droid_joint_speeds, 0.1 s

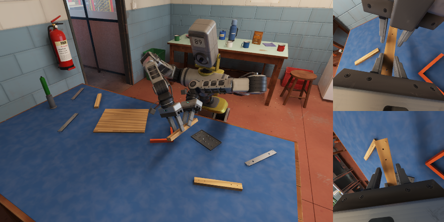R joints 126 9 -125 68 -28 57 52, 535 37 177, 11 49 -86, -22 -84 -50, 40. L joints 121 20 -105 119 -119 89 71, 478 54 173, 81 13 -57, -22 -83 -51, 27. Torso joints 226. Base. Camera 1175 317 734, -74 -39 -55, -47 88 -1

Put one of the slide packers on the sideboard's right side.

[0.00, 0.00, 0.00, 0.01, 0.00, 0.00, 0.00, 0.63, 0.00, 0.00, 0.00, 0.00, 0.00, 0.00, 0.00, 1.00, 0.000, 0.000, 0.000, 0.00]
